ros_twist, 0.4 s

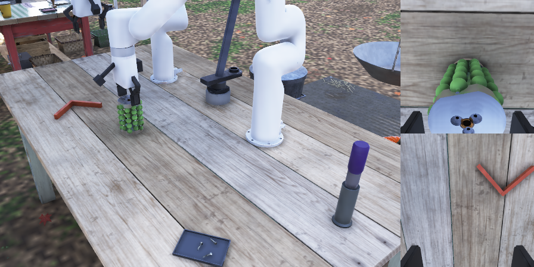R 381 -310 291, -1 0 -100, 100 0 -1, 89. L 396 12 128, -1 0 -100, 2 -100 0, 87. Camera 860 1068 644, -50 -70 -51, -81 59 0

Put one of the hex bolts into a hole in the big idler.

right_twist: {linear: {x: 0.000, y: 0.000, z: 0.000}, angular: {x: 0.00, y: 0.00, z: 0.00}}
right_gripper: {position: 0.089}
left_twist: {linear: {x: 0.000, y: 0.000, z: 0.030}, angular: {x: 0.00, y: 0.00, z: 0.00}}
left_gripper: {position: 0.088}
